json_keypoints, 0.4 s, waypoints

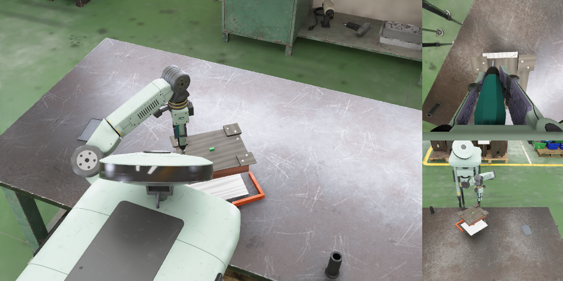R 603 174 317, 1 -1 -100, 81 59 0, 27. Base. Camera -468 -399 1448, 67 29 -69, 39 -92 -1
{"arm": {"points": [602.0, 176.1, 437.3, 584.1, 160.7, 317.4, 621.9, 188.1, 317.3]}, "base": [0.0, 0.0, 0.000]}

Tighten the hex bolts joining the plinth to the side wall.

{"arm": {"points": [602.7, 176.0, 435.6, 594.3, 169.0, 315.7, 610.5, 180.8, 315.6]}}
